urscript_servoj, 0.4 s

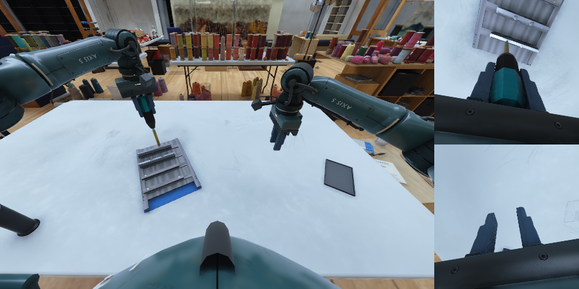R joints 82 41 -71 96 -95 105 -36, 481 -197 156, -1 -1 -100, 100 0 -1, 30. L joints 103 32 -94 60 -82 97 -119, 590 258 215, 1 1 -100, -54 84 0, 33. Torso joints 306. Base. Head 0 42. Camera 113 0 481, 74 0 -67, 0 -100 0
servoj([1.4315, 0.7130, -1.2431, 1.6787, -1.6511, 1.8368, -0.6339]) # right
rq_move(186) # right
servoj([1.7968, 0.5665, -1.6481, 1.0531, -1.4361, 1.6987, -2.0811]) # left
rq_move(177) # left
set_torso([0.306])
set_base([0.000, 0.000, 0.0000])
set_head([0.0011, 0.7324])

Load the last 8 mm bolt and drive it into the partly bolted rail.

servoj([1.4314, 0.7139, -1.2428, 1.6801, -1.6510, 1.8366, -0.6334]) # right
servoj([1.7845, 0.5723, -1.6495, 1.0620, -1.4406, 1.6857, -2.0778]) # left
rq_move(254) # left
set_base([0.000, 0.000, -0.0003])
